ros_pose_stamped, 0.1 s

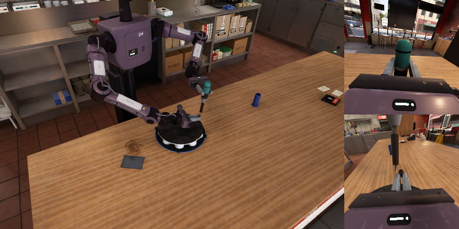R 633 26 117, 40 89 -23, 91 -42 0, 5. L 655 45 297, 90 -44 -7, -43 -90 6, 36. Base. Camera 1197 -748 928, -55 54 -64, 70 71 0
right_pose: {position: {x: 0.6335, y: 0.0261, z: 0.1175}, orientation: {x: -0.660, y: -0.423, z: -0.523, w: 0.337}}
right_gripper: {position: 0.0049}
left_pose: {position: {x: 0.6553, y: 0.0451, z: 0.2974}, orientation: {x: 0.716, y: -0.143, z: 0.661, w: 0.173}}
left_gripper: {position: 0.0359}
base: {forward: 0.0000, left: 0.0000, turn_left: 0.000}

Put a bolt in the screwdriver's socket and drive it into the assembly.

right_pose: {position: {x: 0.6269, y: 0.0137, z: 0.1146}, orientation: {x: -0.661, y: -0.423, z: -0.520, w: 0.337}}
right_gripper: {position: 0.0000}
left_pose: {position: {x: 0.6551, y: 0.0443, z: 0.2999}, orientation: {x: 0.714, y: -0.143, z: 0.663, w: 0.173}}
left_gripper: {position: 0.0010}
